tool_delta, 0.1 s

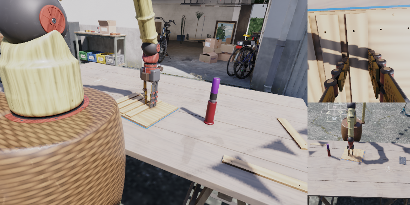R -9 402 901, 0 100 0, 79 0 -62, 38. Base. Camera 437, 2 41 91, 100 -4 0

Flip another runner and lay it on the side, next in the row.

R500501498500500500514
